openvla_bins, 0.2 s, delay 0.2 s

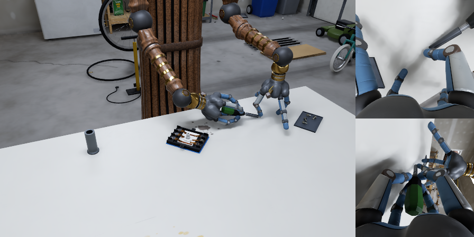R 274 -29 1303, 91 21 36, 40 -22 -89, 27, tips 0 -23 177, 24 0 178, 0 23 178, -22 0 179. L 441 -29 1348, -1 83 55, -98 10 -18, 70, tips 0 45 177, 146 0 158, 0 -44 177, -146 0 157. Base. Camera 745, 1 -83 -56

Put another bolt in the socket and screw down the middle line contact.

127 126 127 129 127 131 16 128 128 128 128 127 127 128 128 128 128 128 128 130 121 127 128 128 128 95 128 128 128 128 128 128 128 128 128 128 128 128 128 128 128
